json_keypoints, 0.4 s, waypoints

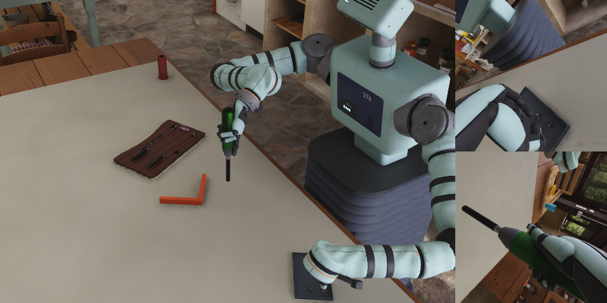R 562 -43 319, 80 -37 -47, 32 93 -18, 0, tips 57 79 66, 17 28 69, 4 21 56. L 426 293 40, 2 2 -100, 68 73 3, 4, tips 15 -27 91, 15 -52 92, 5 -36 62. Base. Camera 1003 839 1003, -39 -70 -59, -88 48 0
{"right": {"points": [465.8, 0.7, 376.0, 558.6, -52.6, 320.9, 565.1, -33.9, 317.4], "thumb": [56.8, 79.3, 66.1], "index": [17.3, 28.3, 69.5], "middle": [4.3, 21.1, 56.1]}, "left": {"points": [423.5, 290.3, 160.2, 434.5, 301.5, 40.6, 418.0, 283.6, 39.9], "thumb": [14.7, -27.2, 90.7], "index": [15.0, -52.0, 91.6], "middle": [5.3, -36.3, 61.9]}, "base": [0.0, 0.0, 0.000]}

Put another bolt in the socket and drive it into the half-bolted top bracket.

{"right": {"points": [465.3, 0.6, 377.2, 558.0, -52.5, 321.7, 564.4, -33.9, 318.2], "thumb": [54.1, 79.5, 68.0], "index": [17.3, 26.9, 63.3], "middle": [4.5, 24.9, 50.4]}, "left": {"points": [422.7, 290.0, 157.8, 434.0, 301.3, 38.2, 417.3, 283.1, 37.5], "thumb": [14.4, -27.5, 91.0], "index": [15.1, -51.3, 91.3], "middle": [5.3, -36.3, 61.3]}, "base": [0.0, 0.2, 0.000]}
